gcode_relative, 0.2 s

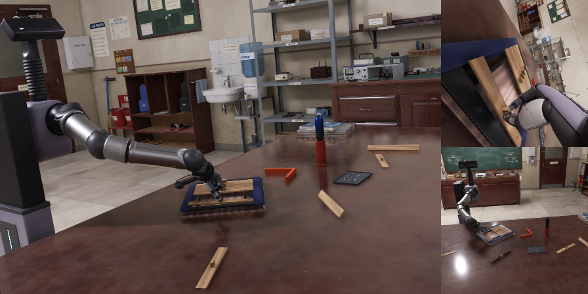R 252 -654 43, 25 -27 -93, 85 53 7, 0, tips 13 31 104, 14 46 105, 6 38 53, -8 36 47. Base. Camera -891 -1633 526, 75 63 -20, 62 -78 -11

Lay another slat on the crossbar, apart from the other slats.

G91 G1 X-1.3 Y-1.7 Z-1.8 A-0.8 B-0.5 C0.1 S0.2
